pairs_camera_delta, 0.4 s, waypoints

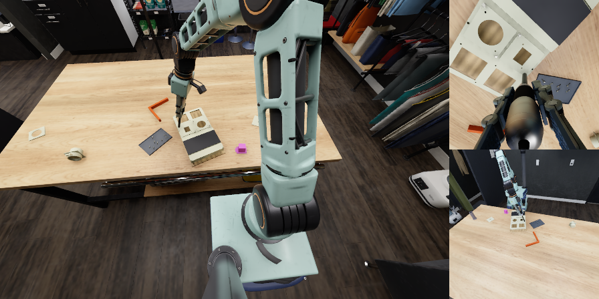R -202 -179 689, -29 50 81, -16 81 -56, 31. Base. Camera 1428, 0 -50 -87

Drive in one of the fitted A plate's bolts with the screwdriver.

position x=+16 y=+1 z=+5 rotation rx=-1.1 ry=-6.0 rz=+3.6 grip=-11 | base forward=+0 left=+0 turn_left=+0.0
